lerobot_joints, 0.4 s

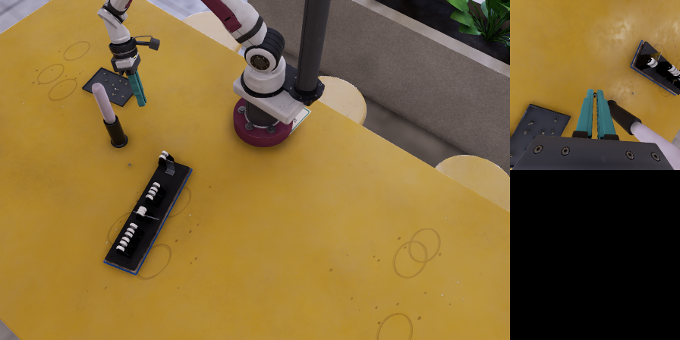R joints 68 38 107 6 61 -49, 192 -279 834, 19 35 -92, 76 54 36, 6. Camera 673 495 1875, -41 -32 -85, -62 79 0
{"j1.pos": 68.3, "j2.pos": 37.6, "j3.pos": 107.5, "j4.pos": 5.9, "j5.pos": 61.3, "j6.pos": -49.1, "grip.pos": 8}

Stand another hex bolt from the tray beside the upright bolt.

{"j1.pos": 68.9, "j2.pos": 37.2, "j3.pos": 113.4, "j4.pos": 17.7, "j5.pos": 71.7, "j6.pos": -42.1, "grip.pos": 0}
